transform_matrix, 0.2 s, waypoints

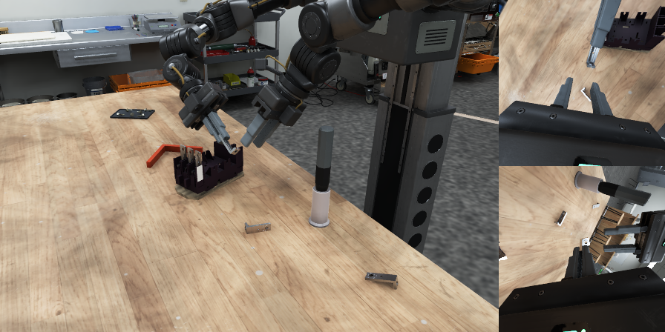R 574 110 184, -16 84 -52, -61 32 72, 4. L 538 198 202, 49 -28 -82, -84 -41 -36, 34. Base. Camera 878 925 540, -37 -82 -44, -91 42 -1
right matrix: -0.773 -0.613 -0.162 0.574 -0.433 0.324 0.841 0.110 -0.463 0.720 -0.516 0.184; gripper: 0.004
left matrix: 0.240 -0.836 0.493 0.538 -0.868 -0.412 -0.278 0.198 0.436 -0.361 -0.824 0.202; gripper: 0.034
base: 0.000 0.000 0.000

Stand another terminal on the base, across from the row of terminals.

right matrix: -0.665 -0.732 -0.151 0.563 -0.542 0.333 0.772 0.098 -0.514 0.595 -0.618 0.184; gripper: 0.000
left matrix: 0.338 -0.857 0.389 0.536 -0.870 -0.442 -0.218 0.243 0.359 -0.265 -0.895 0.202
base: 0.000 0.000 0.001
